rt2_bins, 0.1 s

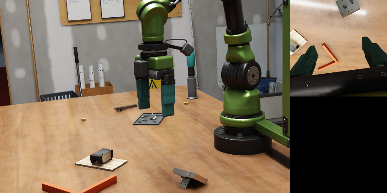R 307 181 197, 3 2 -100, -31 95 1, 94. Camera 561 1185 455, -22 -95 -22, -97 24 -7

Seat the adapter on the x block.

0 119 131 115 128 127 136 0
